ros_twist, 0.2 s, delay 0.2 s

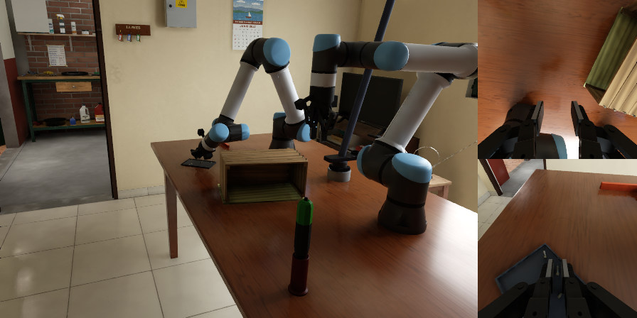R 538 -402 40, 12 -79 -60, -99 -16 1, 11. L 329 280 300, -1 0 -100, 14 -99 0, 39. Camera 963 1176 561, -36 -88 -31, -93 37 2

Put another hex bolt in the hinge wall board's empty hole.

right_twist: {linear: {x: 0.000, y: 0.002, z: -0.017}, angular: {x: 0.00, y: 0.00, z: 0.00}}
right_gripper: {position: 0.010}
left_twist: {linear: {x: 0.000, y: 0.000, z: 0.000}, angular: {x: 0.00, y: 0.00, z: 0.00}}
left_gripper: {position: 0.039}
